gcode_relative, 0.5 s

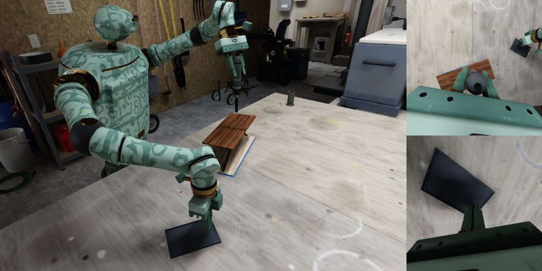R 610 -394 42, 2 -2 -100, 10 99 -1, 2. L 617 11 373, 31 -26 -91, -64 -77 0, 31. Base. Camera 782 -847 601, -30 82 -48, 95 31 -6

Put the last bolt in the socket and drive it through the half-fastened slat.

T1 G91 G1 X-2.7 Y51.8 Z26.5 A-8.4 B-6.7 C32.2 S0.1
T2 G91 G1 X0.0 Y0.0 Z0.0 A0.0 B0.0 C0.0 S0.0
